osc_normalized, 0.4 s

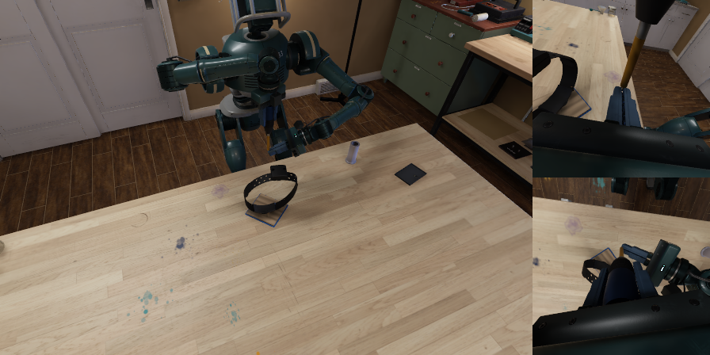R 414 -105 1069, -1 0 -100, -34 94 0, 38. L 418 -92 922, -18 -91 -38, -98 20 0, 2. Base. Camera 1219 -437 1691, -64 26 -72, 37 93 0

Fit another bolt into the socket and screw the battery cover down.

[-0.001, 0.000, -0.007, 0.001, 0.004, 0.097, 0.50, 0.002, 0.001, -0.002, 0.000, 0.000, 0.000, 1.00, 0.000, 0.000, 0.000]
